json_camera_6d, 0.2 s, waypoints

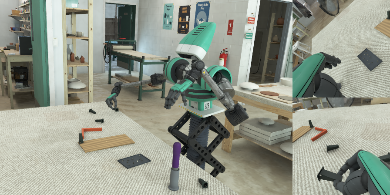R -256 82 2118, 33 86 -38, -85 9 -52, 3, tips 17 34 124, 16 58 125, 7 45 63, -10 43 56, -22 42 51. L 150 37 1360, -5 97 25, 87 -8 49, 96, tips 15 12 123, 21 -106 124, 4 -106 125, -13 -107 122, -28 -104 102. Base. Camera 686, 5 -97 -25
{"right": {"position": [-0.256, 0.082, 2.118], "rotation": [0.416, -0.497, -0.761, -0.846, 0.093, -0.524], "gripper": 0.003, "thumb": [0.017, 0.034, 0.124], "index": [0.016, 0.058, 0.125], "middle": [0.007, 0.045, 0.063], "ring": [-0.010, 0.043, 0.056], "little": [-0.022, 0.042, 0.051]}, "left": {"position": [0.150, 0.037, 1.360], "rotation": [-0.490, -0.239, 0.838, 0.870, -0.083, 0.485], "gripper": 0.096, "thumb": [0.015, 0.012, 0.123], "index": [0.021, -0.106, 0.124], "middle": [0.004, -0.106, 0.125], "ring": [-0.013, -0.107, 0.122], "little": [-0.028, -0.104, 0.102]}, "base": [0.000, 0.000, 0.000]}

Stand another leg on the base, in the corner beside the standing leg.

{"right": {"position": [-0.262, 0.085, 2.093], "rotation": [0.454, -0.385, -0.804, -0.847, 0.095, -0.524], "gripper": 0.000, "thumb": [0.018, 0.045, 0.120], "index": [0.018, 0.046, 0.122], "middle": [0.007, 0.045, 0.063], "ring": [-0.010, 0.044, 0.055], "little": [-0.022, 0.042, 0.051]}, "left": {"position": [0.150, 0.037, 1.360], "rotation": [-0.490, -0.239, 0.838, 0.870, -0.083, 0.486], "gripper": 0.096, "thumb": [0.015, 0.012, 0.123], "index": [0.021, -0.106, 0.124], "middle": [0.004, -0.106, 0.125], "ring": [-0.013, -0.107, 0.122], "little": [-0.028, -0.104, 0.102]}, "base": [0.000, 0.000, 0.000]}
